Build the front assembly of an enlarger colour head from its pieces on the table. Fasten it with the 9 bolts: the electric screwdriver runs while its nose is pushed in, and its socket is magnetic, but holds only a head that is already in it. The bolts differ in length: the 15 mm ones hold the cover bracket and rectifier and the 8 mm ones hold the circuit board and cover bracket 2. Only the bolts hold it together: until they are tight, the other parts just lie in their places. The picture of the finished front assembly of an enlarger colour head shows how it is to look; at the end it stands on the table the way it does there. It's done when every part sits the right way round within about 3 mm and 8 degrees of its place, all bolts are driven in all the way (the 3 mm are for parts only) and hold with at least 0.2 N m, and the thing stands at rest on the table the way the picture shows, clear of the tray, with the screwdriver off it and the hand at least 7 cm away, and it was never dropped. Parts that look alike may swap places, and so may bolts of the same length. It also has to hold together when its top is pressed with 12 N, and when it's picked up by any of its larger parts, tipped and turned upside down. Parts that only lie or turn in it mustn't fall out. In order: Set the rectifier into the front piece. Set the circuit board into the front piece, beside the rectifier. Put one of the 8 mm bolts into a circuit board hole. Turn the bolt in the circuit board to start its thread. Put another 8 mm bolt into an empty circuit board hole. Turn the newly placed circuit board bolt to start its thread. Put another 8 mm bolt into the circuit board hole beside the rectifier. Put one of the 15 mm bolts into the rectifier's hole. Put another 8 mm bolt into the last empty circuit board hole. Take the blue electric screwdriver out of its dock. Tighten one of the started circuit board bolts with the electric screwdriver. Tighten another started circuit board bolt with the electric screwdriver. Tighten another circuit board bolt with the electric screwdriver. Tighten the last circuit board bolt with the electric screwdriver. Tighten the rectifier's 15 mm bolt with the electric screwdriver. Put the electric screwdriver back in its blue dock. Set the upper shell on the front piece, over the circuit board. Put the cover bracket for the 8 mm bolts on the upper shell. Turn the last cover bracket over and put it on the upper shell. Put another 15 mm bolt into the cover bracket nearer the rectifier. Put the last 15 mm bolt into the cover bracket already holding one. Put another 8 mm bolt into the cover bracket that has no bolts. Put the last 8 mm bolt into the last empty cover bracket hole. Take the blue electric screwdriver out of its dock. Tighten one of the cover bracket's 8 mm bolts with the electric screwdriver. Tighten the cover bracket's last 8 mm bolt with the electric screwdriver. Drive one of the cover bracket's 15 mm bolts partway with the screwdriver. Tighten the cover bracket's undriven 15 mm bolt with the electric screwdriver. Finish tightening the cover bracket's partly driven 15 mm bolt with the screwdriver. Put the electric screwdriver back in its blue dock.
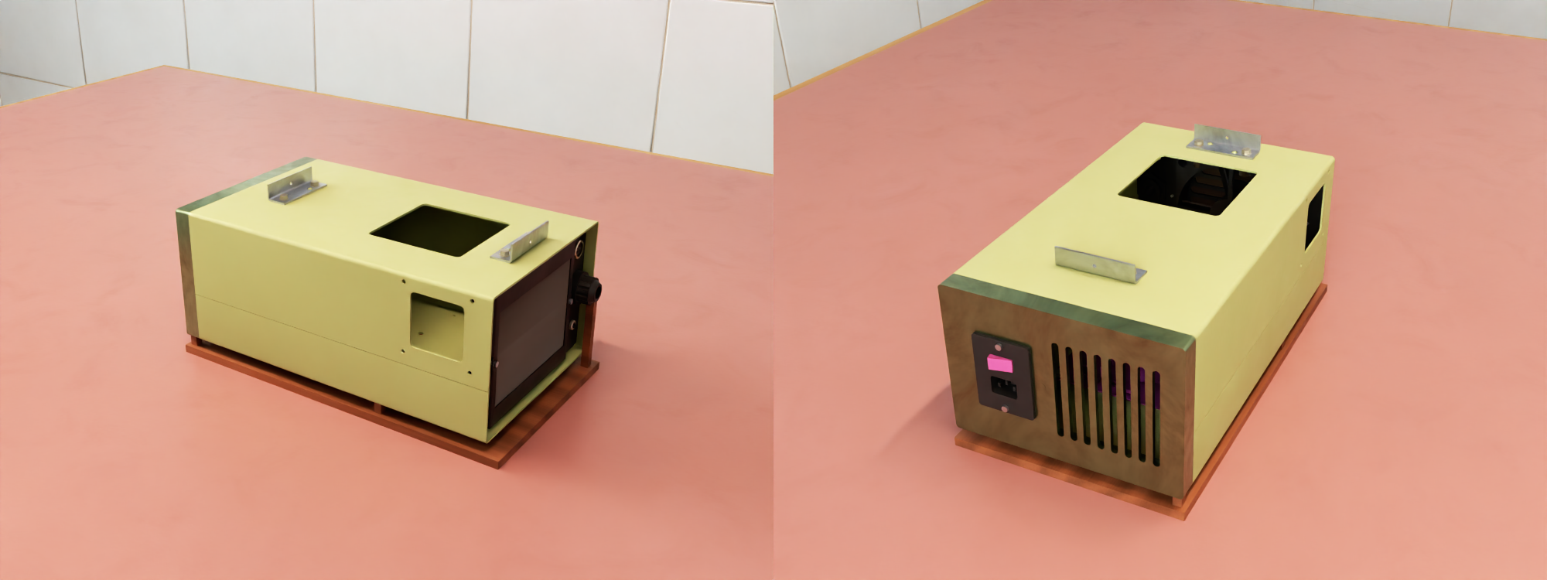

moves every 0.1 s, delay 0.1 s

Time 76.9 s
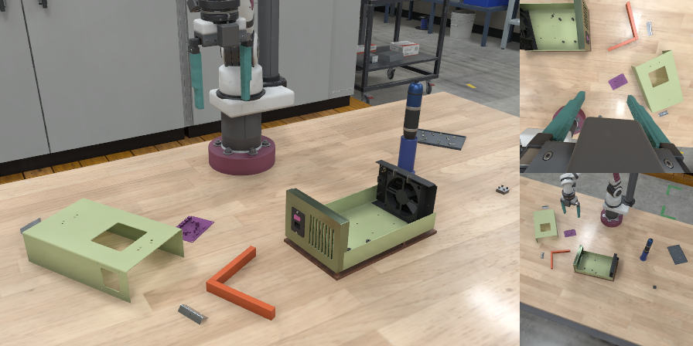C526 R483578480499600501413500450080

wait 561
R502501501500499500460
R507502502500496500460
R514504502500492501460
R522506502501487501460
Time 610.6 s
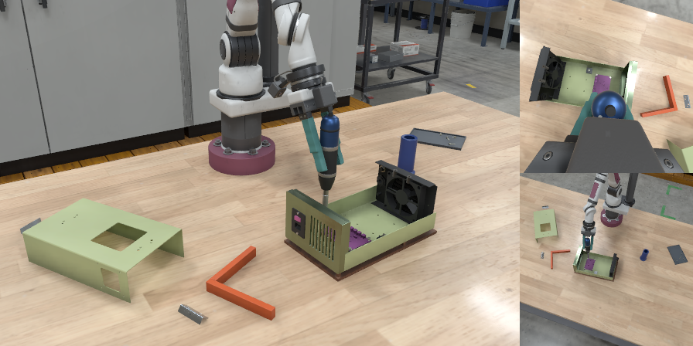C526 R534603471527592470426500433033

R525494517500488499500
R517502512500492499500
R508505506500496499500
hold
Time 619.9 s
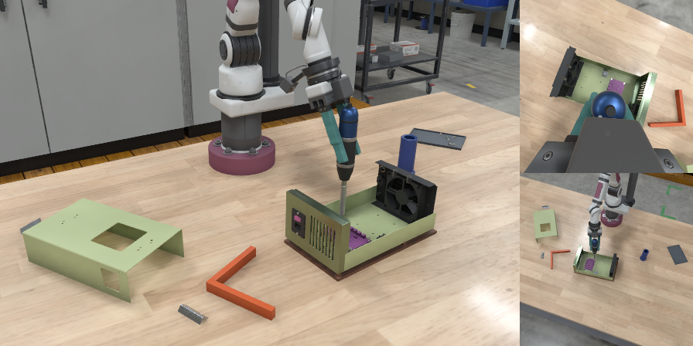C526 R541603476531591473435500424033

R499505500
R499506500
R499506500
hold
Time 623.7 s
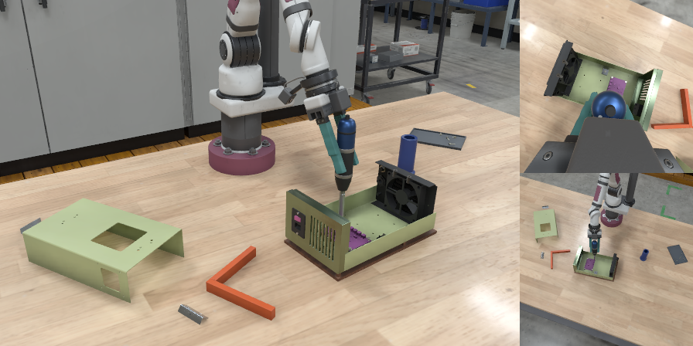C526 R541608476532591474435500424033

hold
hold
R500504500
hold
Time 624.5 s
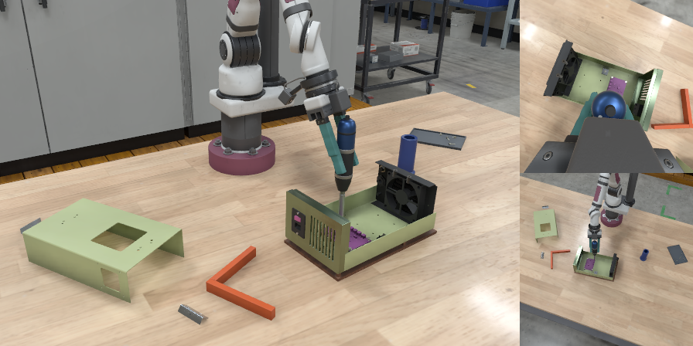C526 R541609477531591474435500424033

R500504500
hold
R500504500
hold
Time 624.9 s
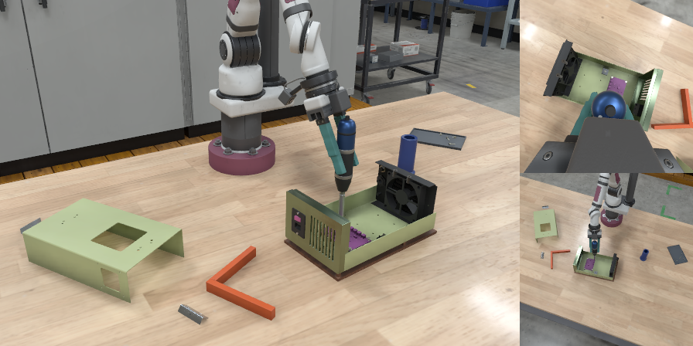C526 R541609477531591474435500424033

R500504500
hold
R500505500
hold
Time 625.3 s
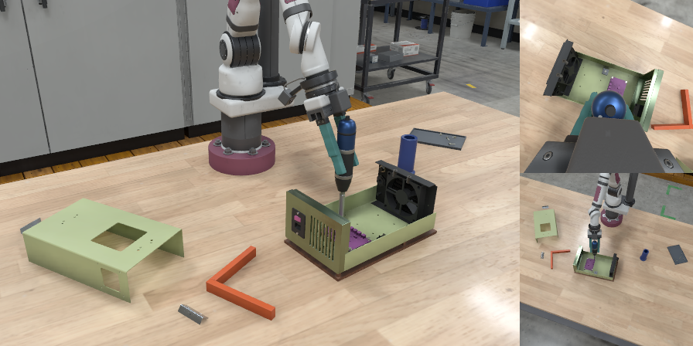C526 R541609477532591474435500424034

R500504500
hold
hold
hold
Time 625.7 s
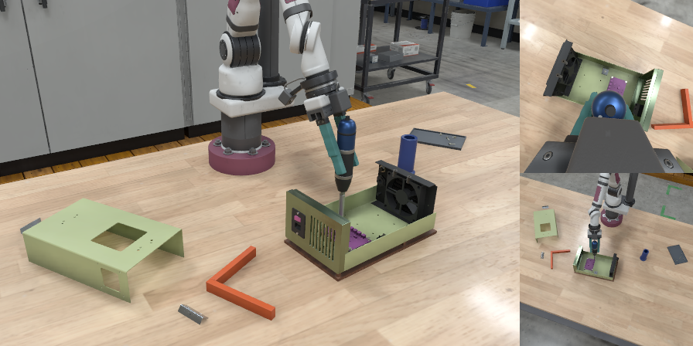C526 R541609477532591473435500424034

hold
hold
hold
hold
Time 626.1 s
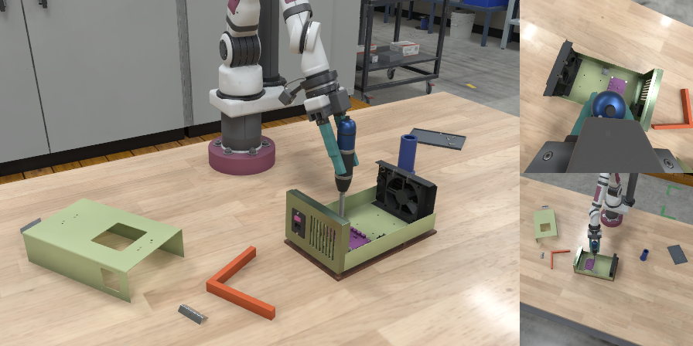C526 R541609477531591473435500424034

hold
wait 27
R500501500
R500495500
R501488498
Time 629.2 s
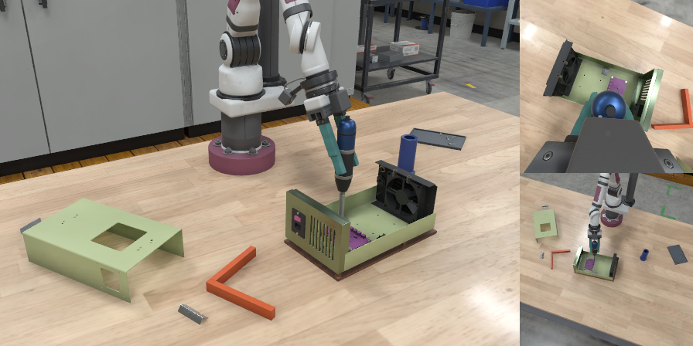C526 R541608476531591474435500424034

R504483494
R512481484
R521486473
R524491468
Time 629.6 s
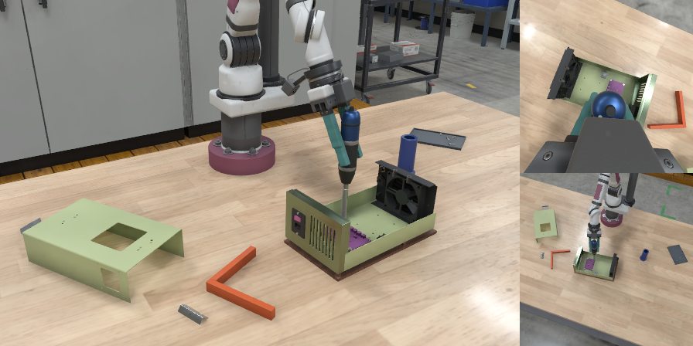C526 R544602472531592474435500424034

R523493468
R517498476
R510504486
R504505495
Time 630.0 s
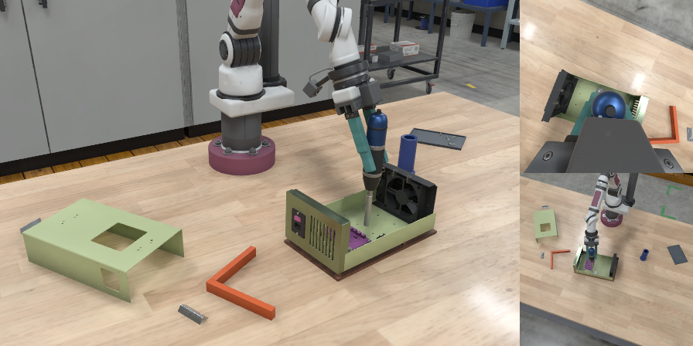C526 R552601461531592474435500424034

hold
hold
R500499500
hold
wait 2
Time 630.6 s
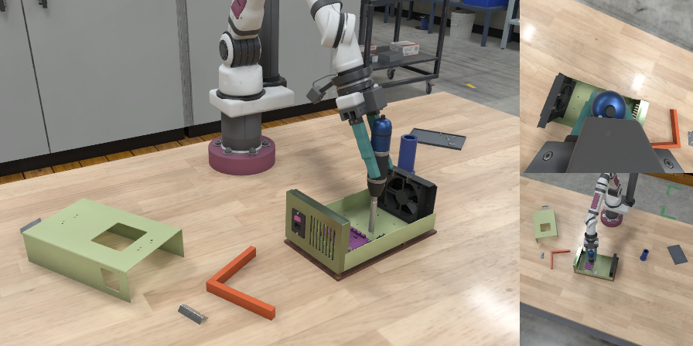C526 R553602460531591473435500424034

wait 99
R500502501
R499505501
R499508501
R499508501
R500505501
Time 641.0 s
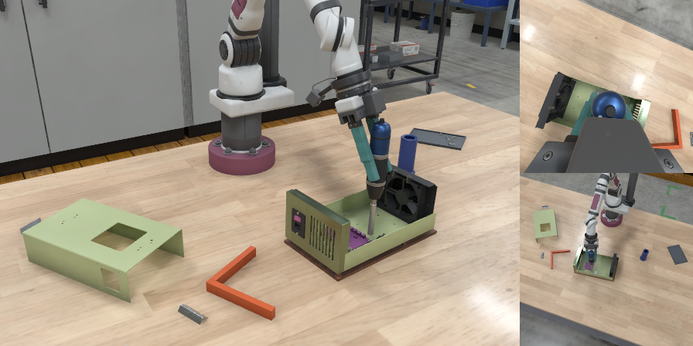C526 R552605461531591474435500424034

hold
hold
R499499500
hold
hold
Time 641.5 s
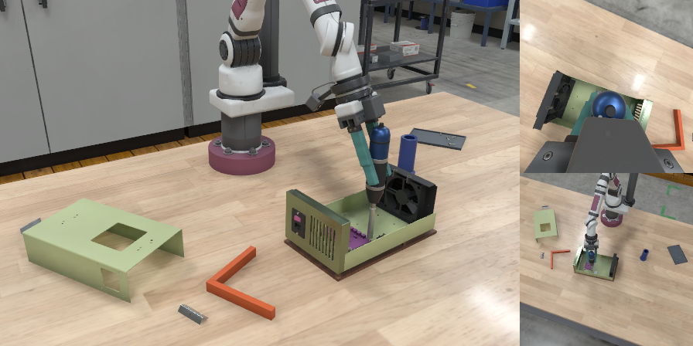C526 R552606461531591473435500424034

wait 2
R500501500
R500504500
R500506500
R500506501
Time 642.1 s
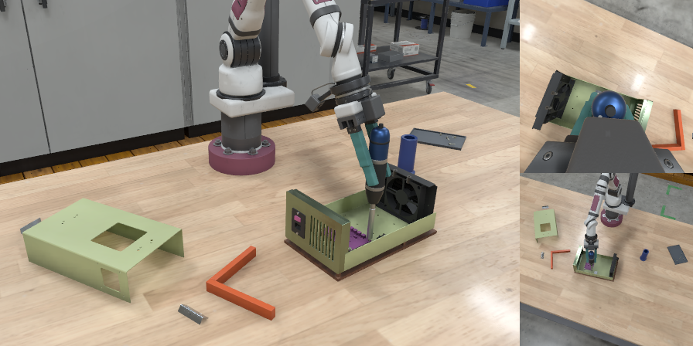C526 R552607461531591473435500424034

hold
R500504501
hold
R500504500
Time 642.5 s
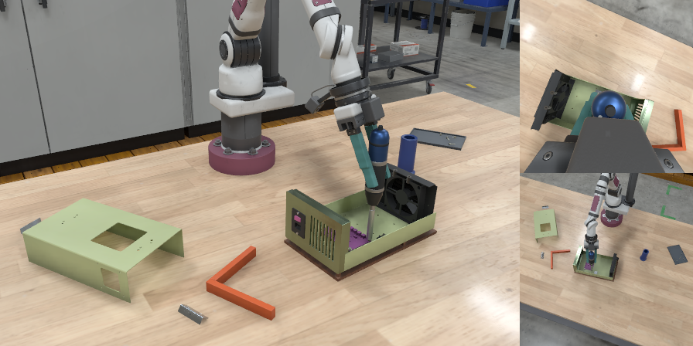C526 R552608461531591473435500424034

hold
R500505500
hold
hold
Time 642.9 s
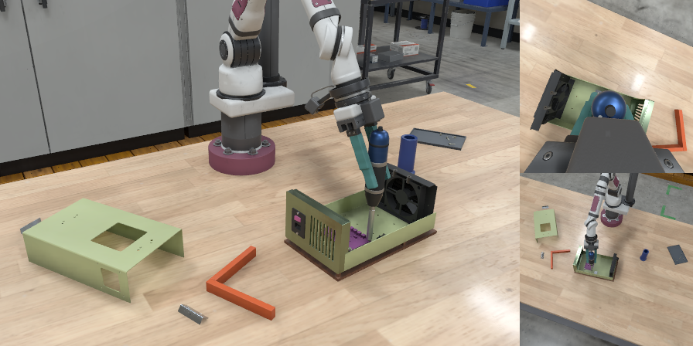C526 R552608461531591473435500424034

R500504500
hold
R500505500
hold
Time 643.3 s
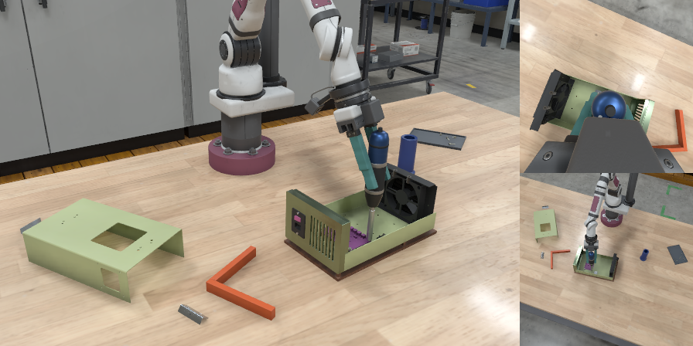C526 R552608461531591474435500424034

hold
hold
R501505500
hold
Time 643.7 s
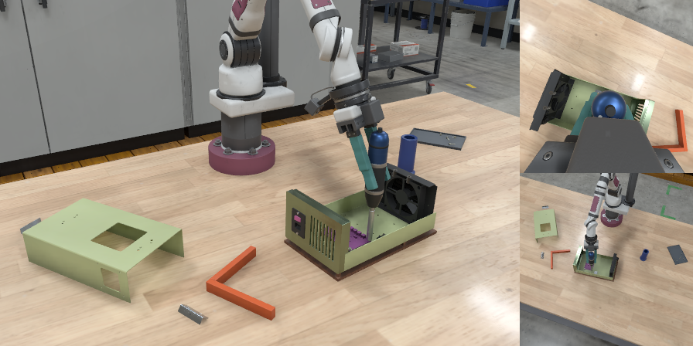C526 R552608461531591474435500424034

hold
R500505500
hold
hold
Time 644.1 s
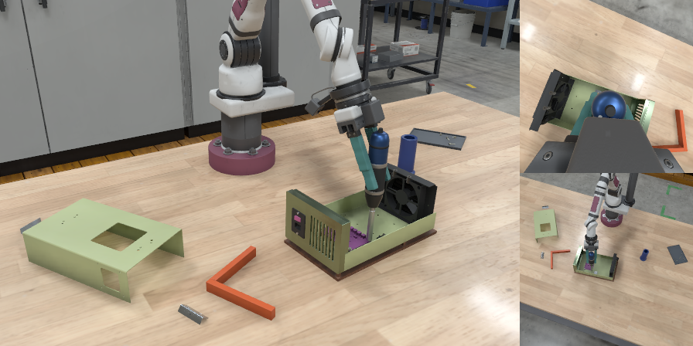C526 R552609461531591474435500424034

hold
R500505500
hold
hold
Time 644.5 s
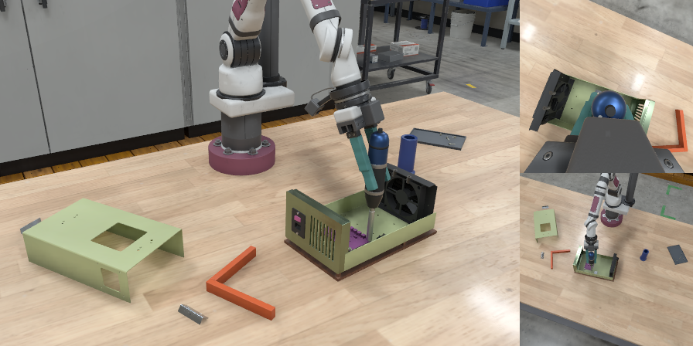C526 R552609461531591474435500424034

R500505500
hold
hold
R501505500
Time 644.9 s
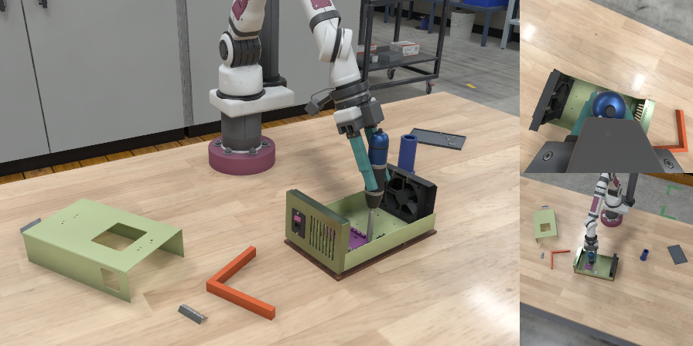C526 R552609461531591474435500424034

hold
R500506500
hold
R500505500
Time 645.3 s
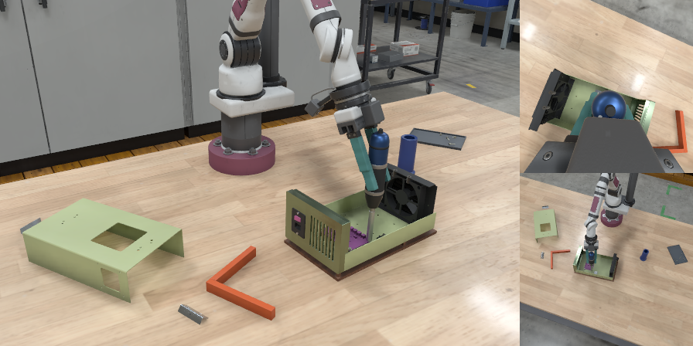C526 R552609461531591474435500424034

hold
hold
hold
hold
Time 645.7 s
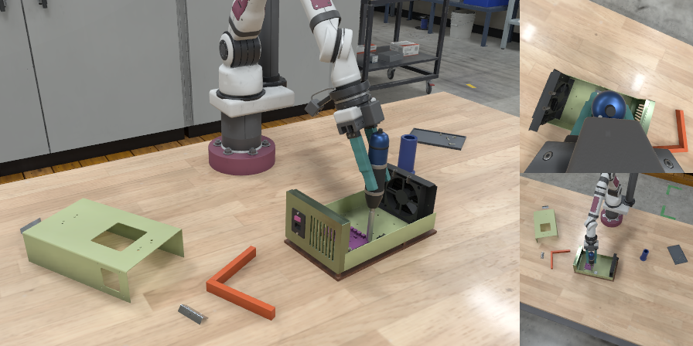C526 R552609461531591474435500424034

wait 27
R500502500
R500498500
R501491500
R503484501
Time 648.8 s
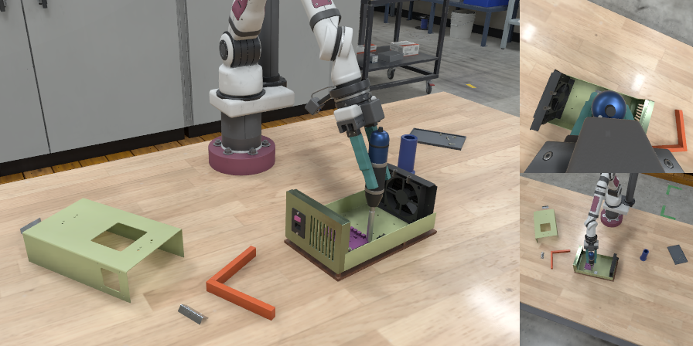C526 R552607461531591473435500424034

R511480502
R520483503500499500500
R521492503
R514501503
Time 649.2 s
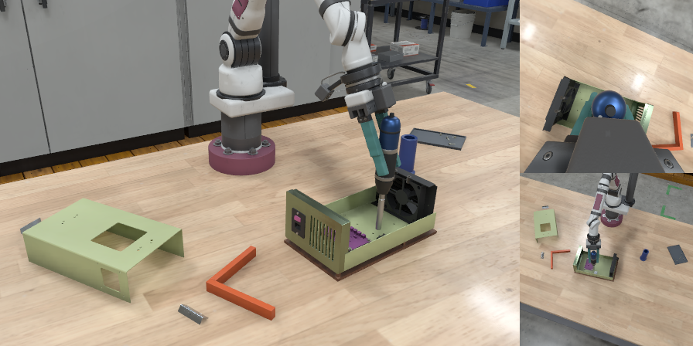C526 R559602462530592474436500424034

R506504501
R502502501500500500500
hold
R500499500
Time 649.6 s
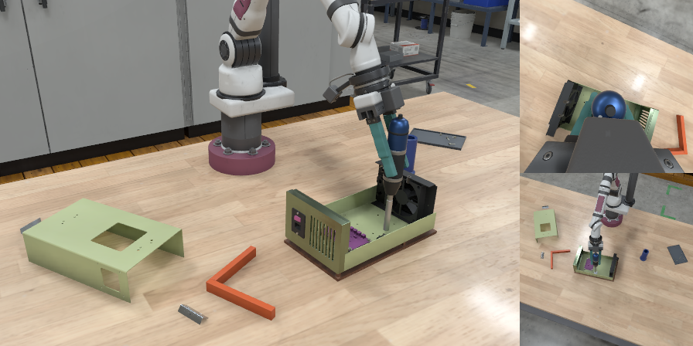C526 R560603462531592474436500424034

hold
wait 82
R500502501
R499506502
R499507502
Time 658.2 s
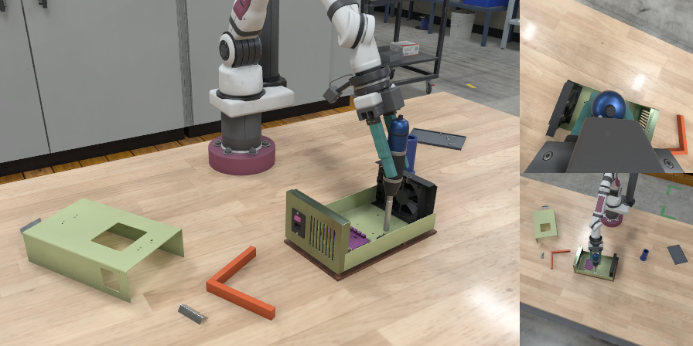C526 R560604462531592474436500424034

R499507501
R500506500
R500506500
R500505500
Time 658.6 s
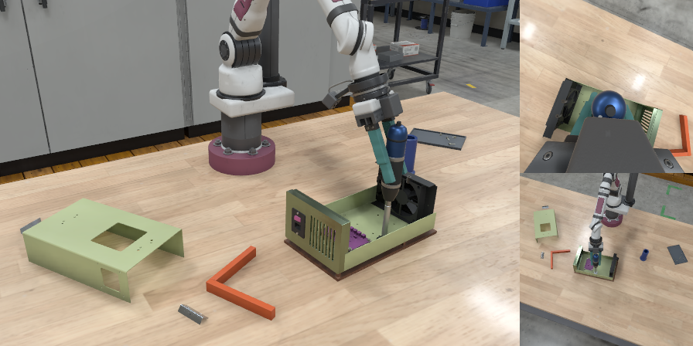C526 R560607462531591474436500424034

R500504501
hold
hold
R500504501
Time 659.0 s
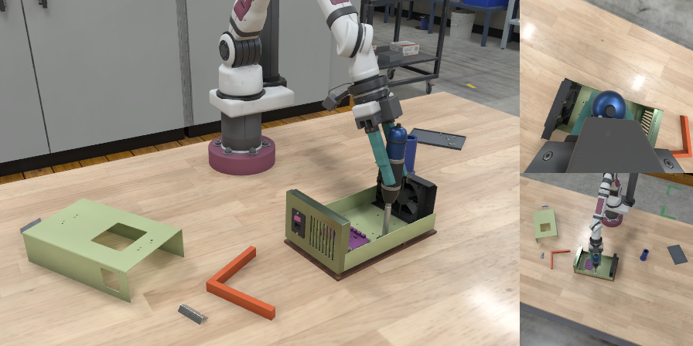C526 R560607463531591473436499424034

hold
hold
R500504500
hold
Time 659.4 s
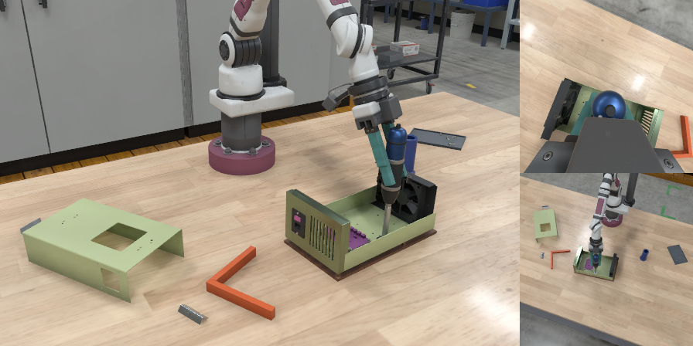C526 R560608463531591473436499424034

R500504501
R500504501
hold
R500505500
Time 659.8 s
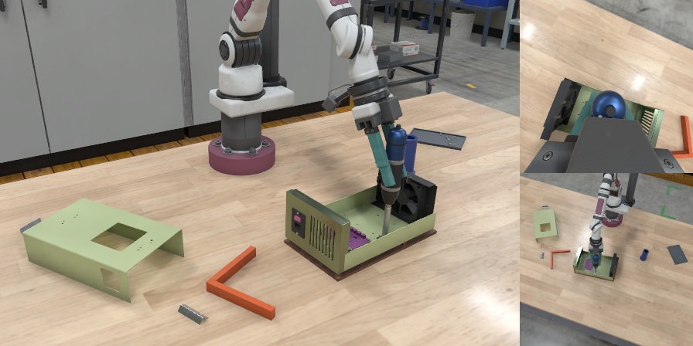C526 R560608463531591473436499424034

hold
hold
hold
hold
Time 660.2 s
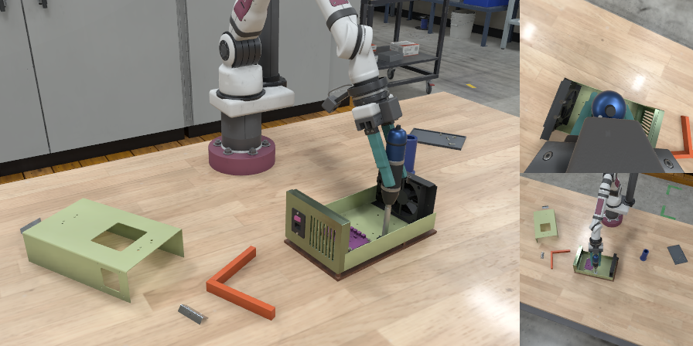C526 R560608462531591474436500424034

R500505501
hold
hold
hold
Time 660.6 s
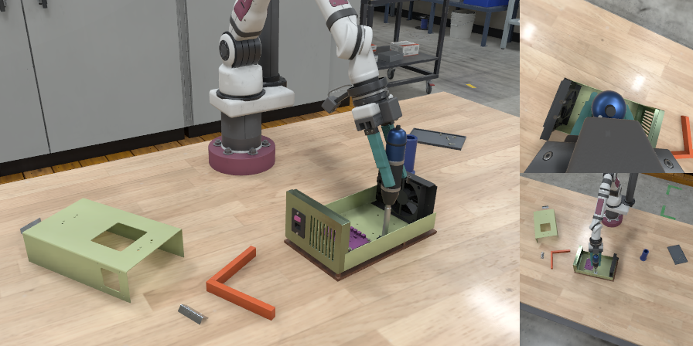C526 R560608463531591473436500424034

hold
hold
R500505501
hold
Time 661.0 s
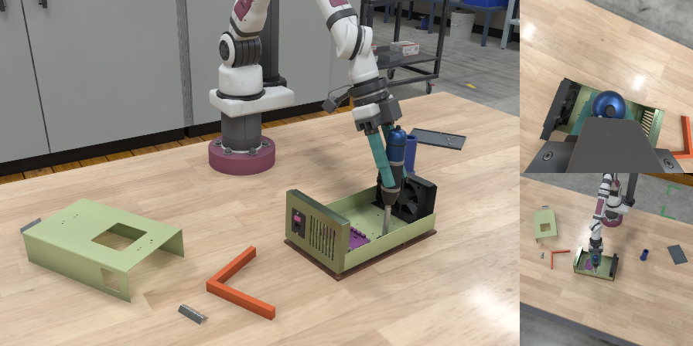C526 R560608463531591473436499424034

hold
hold
R500505500
hold
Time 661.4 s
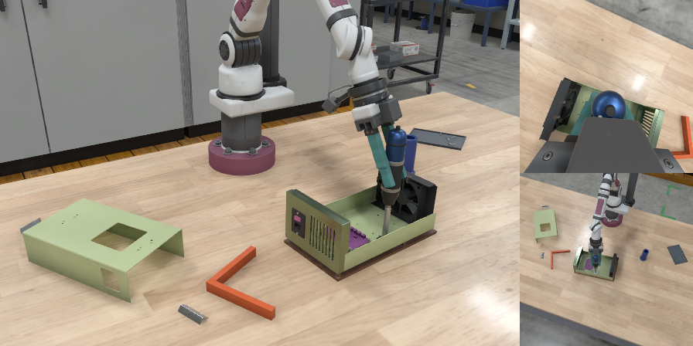C526 R560608463531591473436500424034

R500505501
R500505501
hold
hold
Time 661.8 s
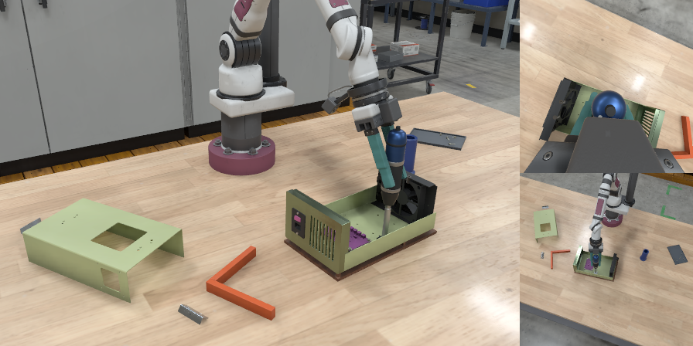C526 R560608463531591473436500424034

R500505501
hold
R500505501
hold
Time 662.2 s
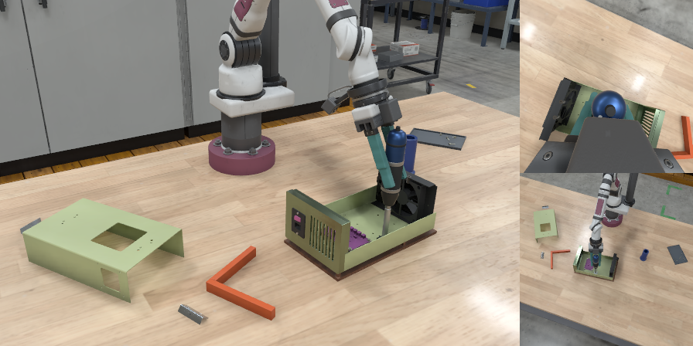C526 R560609463531591473436499424034

R500506501
hold
hold
R500505500
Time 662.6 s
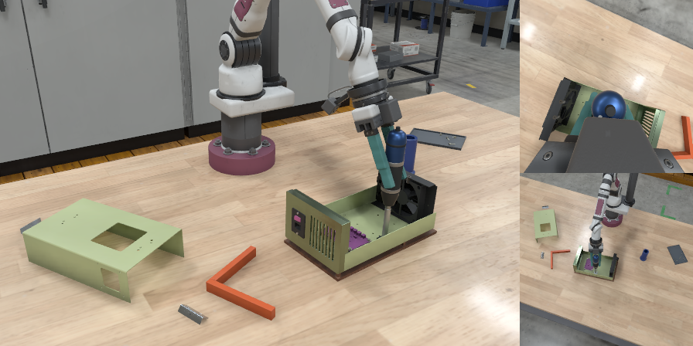C526 R560609463531591473436499424034

hold
R500505501
R500505501
hold
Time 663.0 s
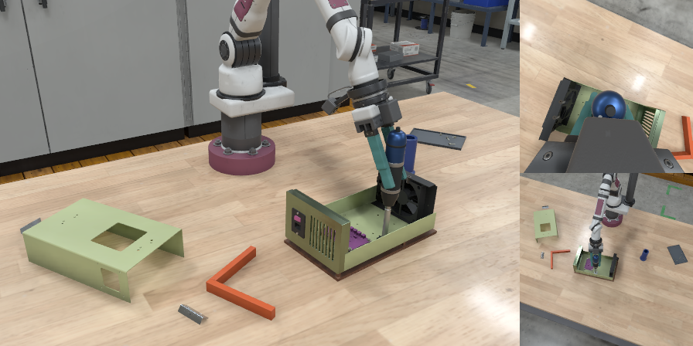C526 R560609463531591473436499423034

hold
R500505501
hold
R500505501
